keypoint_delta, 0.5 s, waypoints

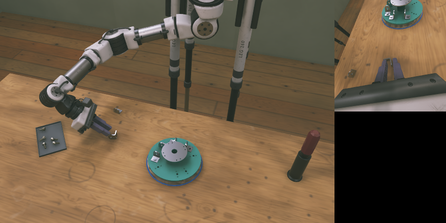R -227 820 745, 71 70 -5, -8 0 -100, 16. Base. Camera 869, -1 70 71, 100 1 0

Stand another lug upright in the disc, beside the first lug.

R500512498499500502500500502
